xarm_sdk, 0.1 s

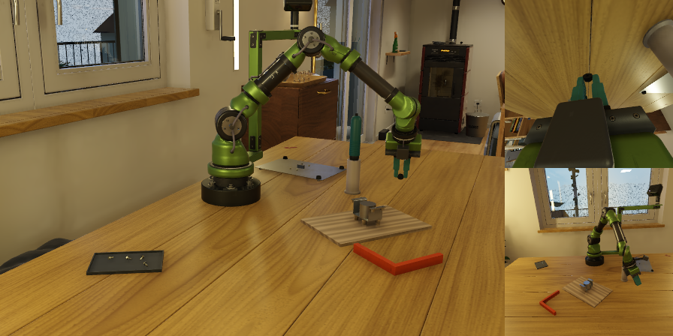R 425 257 828, -8 39 -92, -98 -19 0, 16. Camera 716 -1305 1244, -43 87 -26, 90 45 1
arm.set_servo_cartesian([425.1, 257.0, 828.1, 179.8, 23.3, -79.3])
arm.set_gripper_position(140)

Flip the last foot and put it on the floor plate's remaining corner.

arm.set_servo_cartesian([416.1, 257.6, 830.1, 179.4, 32.0, -78.7])
arm.set_gripper_position(0)
